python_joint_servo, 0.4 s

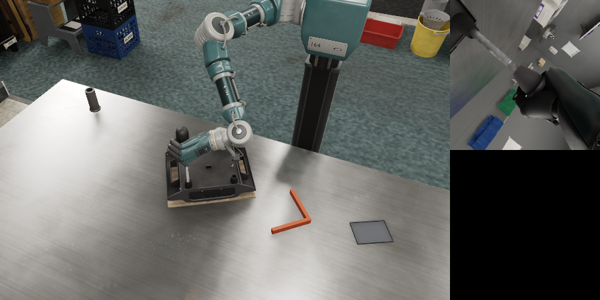R joints 96 24 -128 74 37 -96 30, 658 -317 226, -17 -98 -13, 97 -14 -21, 0, tips 37 63 103, 19 34 73, 6 33 72, -9 28 69, -21 28 68. Torso joints 694. Base. Camera 1330 145 1010, -65 -27 -71, -39 92 1
arm.servo_j([1.672, 0.411, -2.233, 1.288, 0.641, -1.679, 0.519])
arm.gripper.move(0.000)
arm.move_thumb(0.037, 0.063, 0.103)
arm.move_index(0.019, 0.034, 0.073)
arm.move_middle(0.006, 0.033, 0.072)
arm.move_ring(-0.009, 0.028, 0.069)
arm.move_little(-0.021, 0.028, 0.068)
torso.move(0.694)
base.move(0.000, 0.000, 0.000)

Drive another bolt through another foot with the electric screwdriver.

arm.servo_j([1.687, 0.417, -2.228, 1.305, 0.642, -1.693, 0.514])
arm.move_thumb(0.034, 0.066, 0.102)
arm.move_index(0.021, 0.042, 0.055)
arm.move_middle(0.005, 0.043, 0.056)
arm.move_ring(-0.011, 0.040, 0.051)
arm.move_little(-0.023, 0.041, 0.048)
